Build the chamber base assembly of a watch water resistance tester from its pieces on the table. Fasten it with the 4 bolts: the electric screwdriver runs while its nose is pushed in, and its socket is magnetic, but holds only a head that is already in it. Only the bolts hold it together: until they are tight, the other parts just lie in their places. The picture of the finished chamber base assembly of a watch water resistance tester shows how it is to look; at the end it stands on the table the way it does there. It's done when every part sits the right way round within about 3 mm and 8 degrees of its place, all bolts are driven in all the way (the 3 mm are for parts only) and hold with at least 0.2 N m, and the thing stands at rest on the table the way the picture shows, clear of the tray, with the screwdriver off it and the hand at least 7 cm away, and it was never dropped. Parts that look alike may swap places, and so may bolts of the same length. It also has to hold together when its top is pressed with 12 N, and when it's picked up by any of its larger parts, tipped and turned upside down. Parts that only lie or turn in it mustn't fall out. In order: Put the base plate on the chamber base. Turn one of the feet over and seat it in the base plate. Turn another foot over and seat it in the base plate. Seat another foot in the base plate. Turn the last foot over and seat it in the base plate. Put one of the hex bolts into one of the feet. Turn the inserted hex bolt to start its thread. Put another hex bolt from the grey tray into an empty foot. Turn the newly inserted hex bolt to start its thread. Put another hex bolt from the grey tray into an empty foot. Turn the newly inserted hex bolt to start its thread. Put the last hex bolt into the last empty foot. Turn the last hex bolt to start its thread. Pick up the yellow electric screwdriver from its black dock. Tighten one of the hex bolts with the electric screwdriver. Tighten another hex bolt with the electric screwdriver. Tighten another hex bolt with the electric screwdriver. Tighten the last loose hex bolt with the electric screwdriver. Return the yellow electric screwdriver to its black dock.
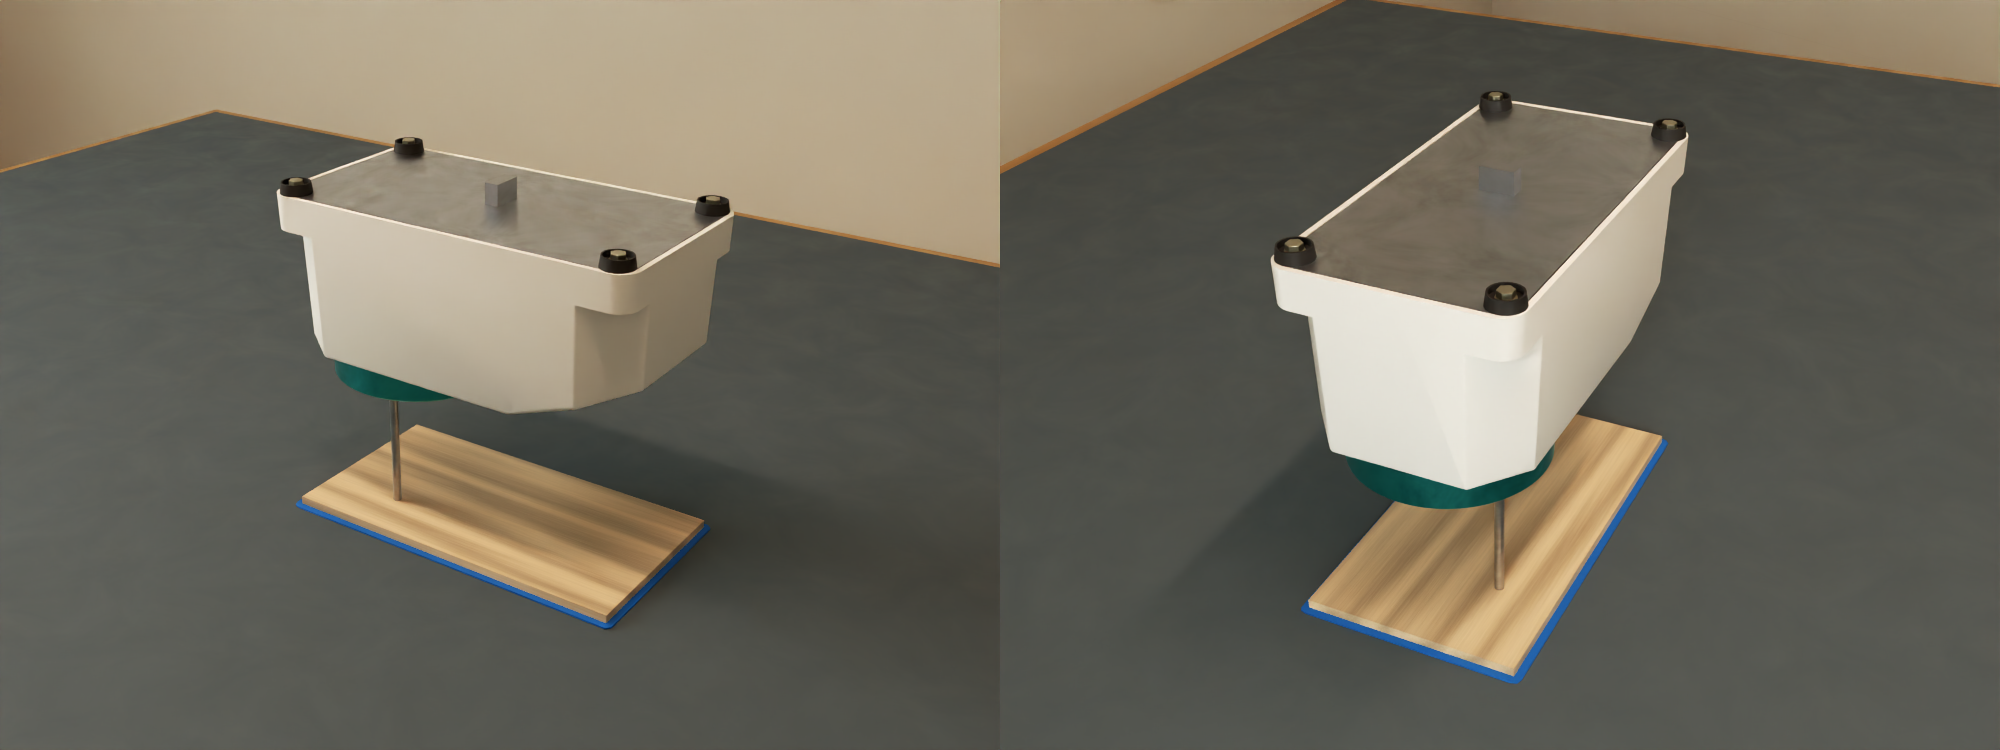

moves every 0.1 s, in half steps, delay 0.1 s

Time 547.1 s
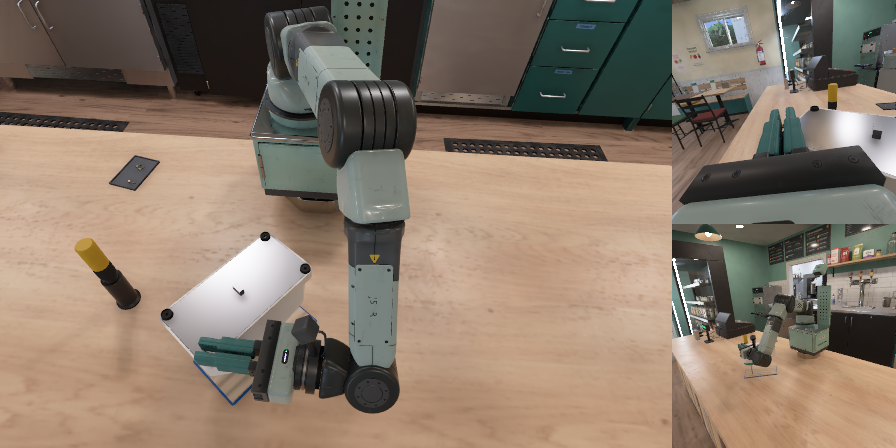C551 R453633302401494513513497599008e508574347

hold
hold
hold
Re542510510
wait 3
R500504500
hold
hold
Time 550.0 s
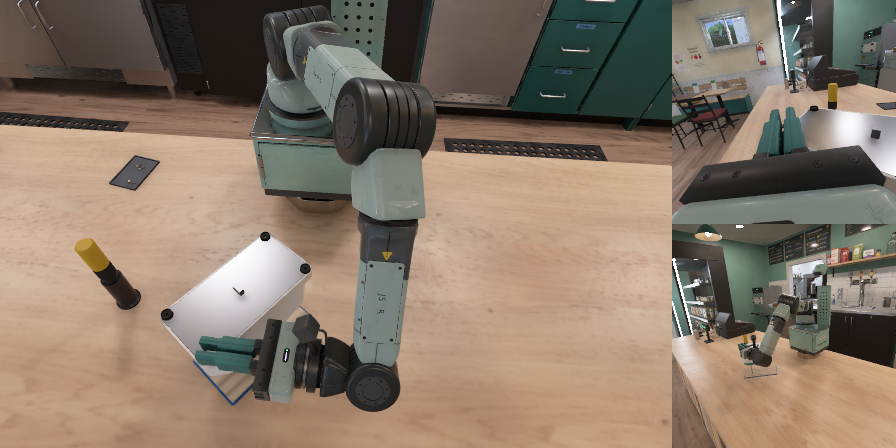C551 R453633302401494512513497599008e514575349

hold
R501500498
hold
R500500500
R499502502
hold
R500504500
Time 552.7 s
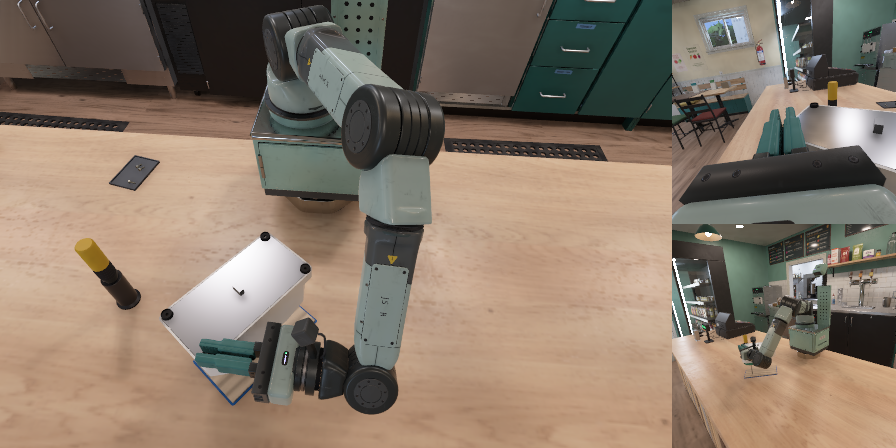C551 R453635302401494512513497599008e517578349

hold
hold
R502502501500500500514
hold
hold
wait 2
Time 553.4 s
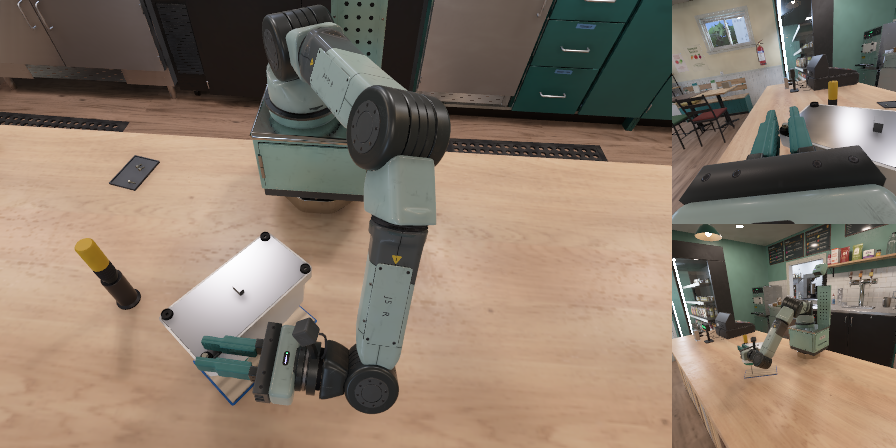C551 R453635302401493512513497599023e519579350

hold
R498498499500500496500
R497498501497500487500
R497498501498500479500
R498498499497500471500
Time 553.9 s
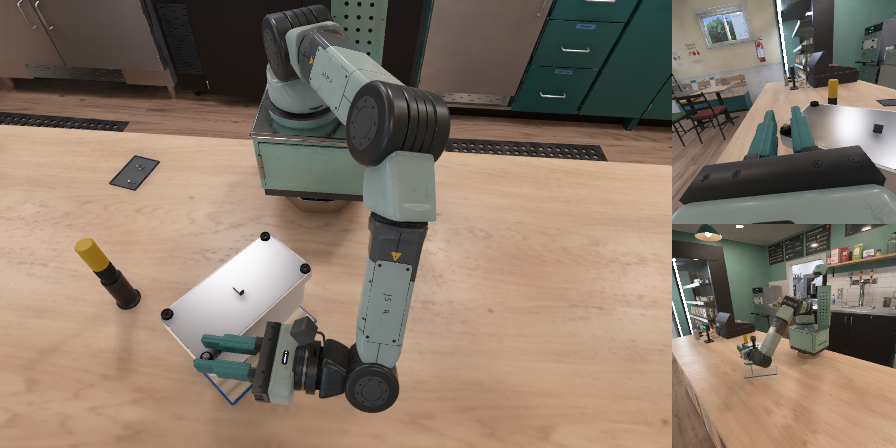C551 R453635302401498512512497599022e518577350

R498498499495500466500
R497498501494502463500
R497498501494502463500
R499498502494500463500
R500500500494500463500
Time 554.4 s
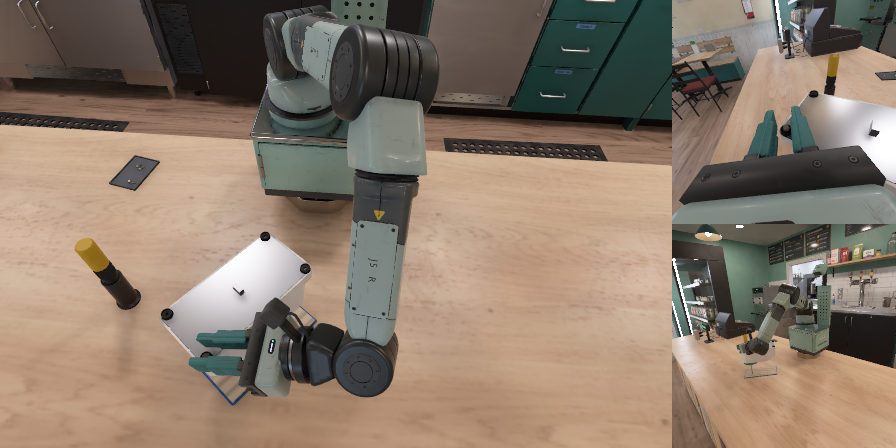C551 R452635302404525513512497599022e512561353

R500500500496500464500
R501500498496500464500
R503502499494500463500
R501502498494502463500
R501502498494502463500
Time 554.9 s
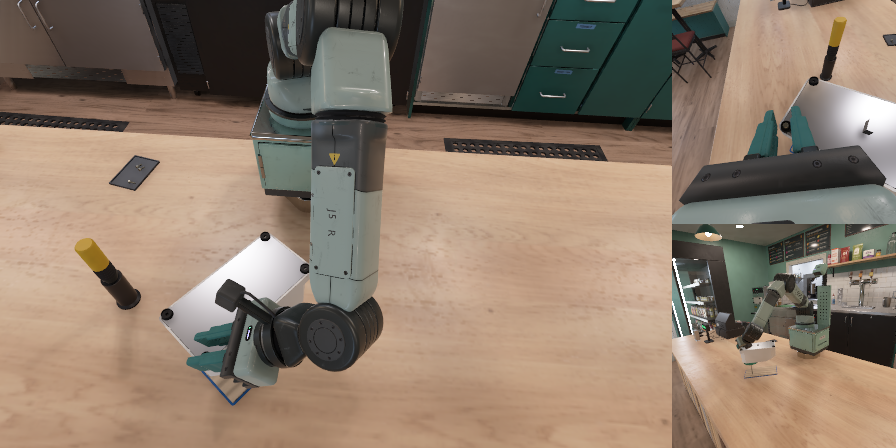C551 R453635302420559510511498599022e501546357

R502502501495500461500
R502502501494500463500
R503502499496500464500
R503504499496500464500
R503504499494502463500
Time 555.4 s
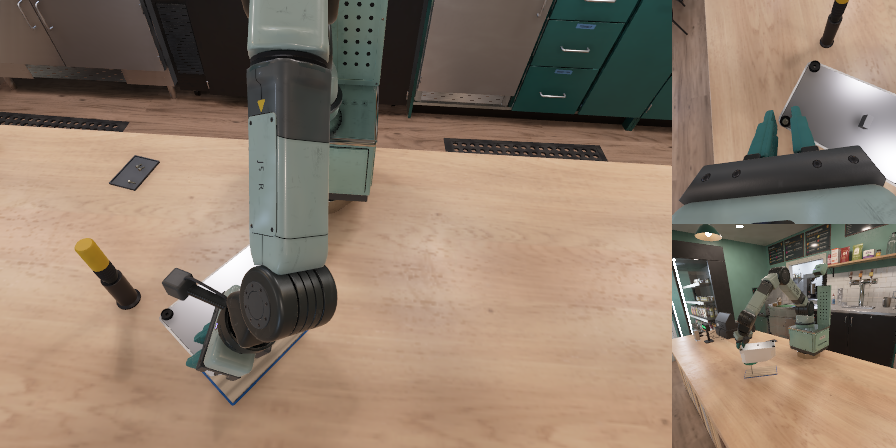C551 R453636302444582508511499599022e487537362

R503502499494502463500
R503504499495500461500
R502506501494500463500
R502506501496500464500
R502506501496500464500
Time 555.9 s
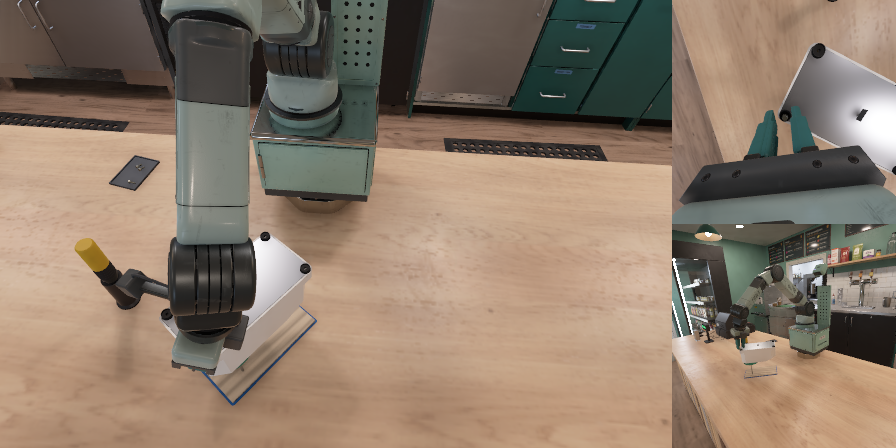C551 R454637302472596504512499599022e472533367

R500504500496500469500
R500504500497502476500
R500502500497502485500
hold
hold
